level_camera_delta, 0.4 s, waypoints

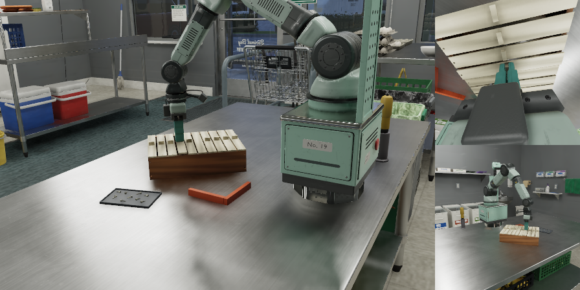R -140 416 1364, 2 100 0, -16 1 99, 7. Camera 513, -1 31 95, 100 3 0

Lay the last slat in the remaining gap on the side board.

R501506500500500500493
